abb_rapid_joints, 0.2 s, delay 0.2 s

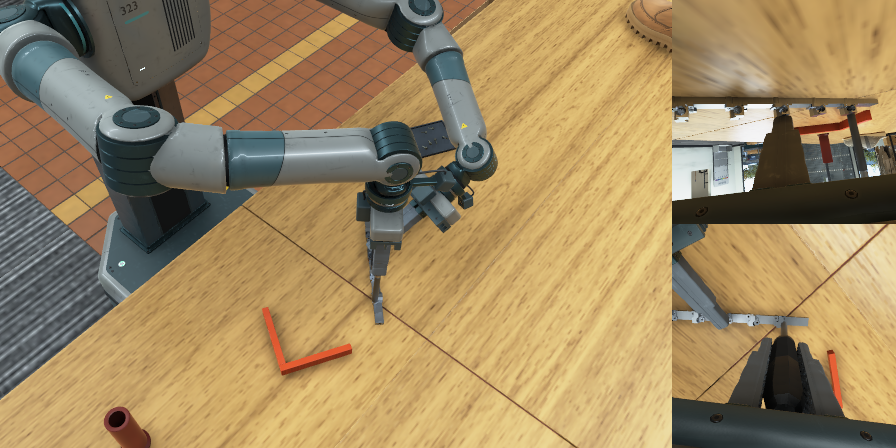R joints 100 12 -104 65 -76 84 12, 732 -64 149, 0 -1 -100, 62 -79 0, 29. L joints 75 26 -94 61 -35 68 84, 663 21 37, -29 -81 -51, 94 -34 0, 0. Torso joints 618. Base. Camera 1058 -569 1020, -39 47 -79, 76 65 0
T_ROB_R: MoveAbsJ [100.3,12.3,-104.5,64.8,-76.0,83.8,12.1], vmax, fine, tool0;
T_ROB_R: g_MoveTo 29.4;
T_ROB_L: MoveAbsJ [74.8,25.6,-93.5,60.6,-34.7,68.3,84.3], vmax, fine, tool0;
T_ROB_L: g_MoveTo 0.0;
Set_torso [618.4];
Set_base [0.0,0.0,0.0];

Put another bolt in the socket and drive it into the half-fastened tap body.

T_ROB_R: MoveAbsJ [101.8,12.1,-103.7,64.3,-74.9,85.5,11.9], vmax, fine, tool0;
T_ROB_R: g_MoveTo 19.5;
T_ROB_L: MoveAbsJ [75.0,25.7,-94.1,61.2,-35.4,67.7,84.9], vmax, fine, tool0;
Set_base [0.1,0.0,0.0];
